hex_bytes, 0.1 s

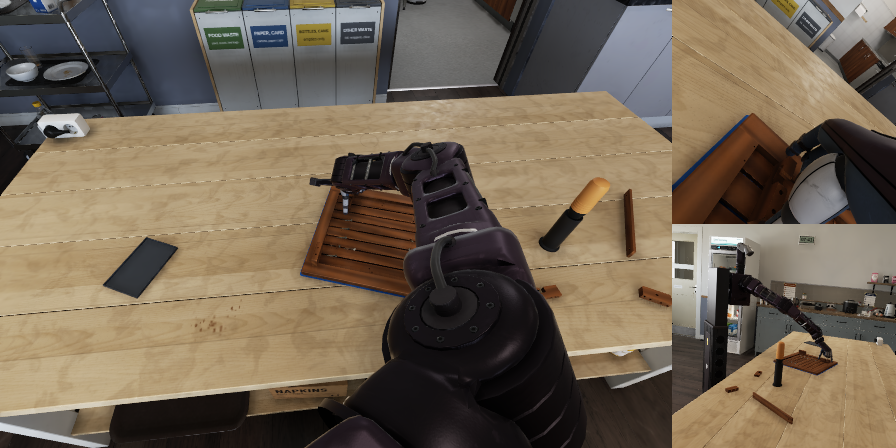R 35 637 624, 1 100 0, 22 -1 97, 56, tips 13 -7 104, 13 86 105, 5 36 61, -8 34 53, -18 33 49. Base. Head -51 50. Camera 1427, 0 77 64, 100 0 0

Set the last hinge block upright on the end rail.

8008008008008008004F7800800800800800800800800800800800800800800800800800800800800
